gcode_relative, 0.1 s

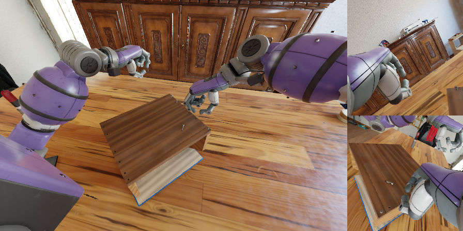R 480 116 233, -21 0 -98, -19 98 4, 1, tips 18 35 106, 18 60 108, 7 43 74, -10 41 66. L 538 351 302, 52 -13 -85, -85 0 -52, 2, tips 18 -34 106, 18 -59 108, 6 -43 74, -10 -40 66. Base. Head 28 46. Camera 158 37 553, 62 32 -72, 46 -89 0

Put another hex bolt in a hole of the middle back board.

T1 G91 G1 X-8.8 Y8.6 Z-2.4 A0.0 B0.0 C1.0 S1.4
T2 G91 G1 X0.0 Y0.0 Z0.0 A0.0 B0.0 C0.0 S1.9
